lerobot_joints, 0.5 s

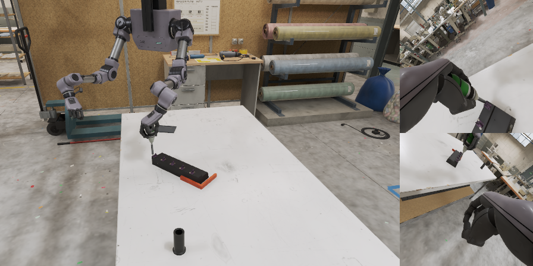R joints 28 6 74 38 -83 -60, 579 -229 142, 0 0 -100, 50 87 0, 0, tips 15 41 108, 21 50 109, 5 44 70, -11 40 62, -27 38 56. L joints 43 11 55 37 -77 -55, 653 296 181, -2 2 -100, -68 74 3, 29, tips 15 -20 124, 22 -64 125, 5 -63 124, -12 -43 56, -28 -40 51. Torso joints 563. Base. Camera 1744 970 831, -84 -31 -45, -36 93 2
{"right_j1.pos": 27.8, "right_j2.pos": 6.3, "right_j3.pos": 73.8, "right_j4.pos": 38.0, "right_j5.pos": -83.1, "right_j6.pos": -60.5, "right_grip.pos": 0, "right_thumb_x.pos": 15.3, "right_thumb_y.pos": 41.0, "right_thumb_z.pos": 107.9, "right_index_x.pos": 21.1, "right_index_y.pos": 50.4, "right_index_z.pos": 109.4, "right_middle_x.pos": 5.0, "right_middle_y.pos": 43.8, "right_middle_z.pos": 69.6, "right_ring_x.pos": -11.4, "right_ring_y.pos": 40.3, "right_ring_z.pos": 62.3, "right_little_x.pos": -27.2, "right_little_y.pos": 37.8, "right_little_z.pos": 56.3, "left_j1.pos": 42.7, "left_j2.pos": 10.7, "left_j3.pos": 54.5, "left_j4.pos": 36.8, "left_j5.pos": -76.5, "left_j6.pos": -55.1, "left_grip.pos": 30, "left_thumb_x.pos": 14.9, "left_thumb_y.pos": -19.9, "left_thumb_z.pos": 124.2, "left_index_x.pos": 22.0, "left_index_y.pos": -64.0, "left_index_z.pos": 124.9, "left_middle_x.pos": 5.0, "left_middle_y.pos": -63.5, "left_middle_z.pos": 124.4, "left_ring_x.pos": -11.8, "left_ring_y.pos": -42.6, "left_ring_z.pos": 55.7, "left_little_x.pos": -27.7, "left_little_y.pos": -39.8, "left_little_z.pos": 51.0, "t1.pos": 562.9, "forward.pos": 0.0, "left.pos": 0.0, "turn_left.pos": 0.0}

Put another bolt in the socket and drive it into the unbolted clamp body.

{"right_j1.pos": 27.9, "right_j2.pos": 6.3, "right_j3.pos": 73.7, "right_j4.pos": 38.0, "right_j5.pos": -83.1, "right_j6.pos": -60.5, "right_grip.pos": 0, "right_thumb_x.pos": 16.0, "right_thumb_y.pos": 42.9, "right_thumb_z.pos": 106.9, "right_index_x.pos": 21.1, "right_index_y.pos": 49.1, "right_index_z.pos": 108.5, "right_middle_x.pos": 5.0, "right_middle_y.pos": 43.7, "right_middle_z.pos": 69.7, "right_ring_x.pos": -11.5, "right_ring_y.pos": 40.3, "right_ring_z.pos": 62.4, "right_little_x.pos": -27.4, "right_little_y.pos": 37.8, "right_little_z.pos": 56.4, "left_j1.pos": 42.4, "left_j2.pos": 10.6, "left_j3.pos": 54.8, "left_j4.pos": 36.7, "left_j5.pos": -76.4, "left_j6.pos": -55.1, "left_grip.pos": 14, "left_thumb_x.pos": 18.0, "left_thumb_y.pos": -50.9, "left_thumb_z.pos": 115.2, "left_index_x.pos": 21.0, "left_index_y.pos": -47.0, "left_index_z.pos": 118.9, "left_middle_x.pos": 5.0, "left_middle_y.pos": -48.4, "left_middle_z.pos": 117.3, "left_ring_x.pos": -11.6, "left_ring_y.pos": -42.7, "left_ring_z.pos": 55.6, "left_little_x.pos": -27.5, "left_little_y.pos": -39.9, "left_little_z.pos": 50.9, "t1.pos": 563.0, "forward.pos": 0.0, "left.pos": 0.0, "turn_left.pos": 0.0}
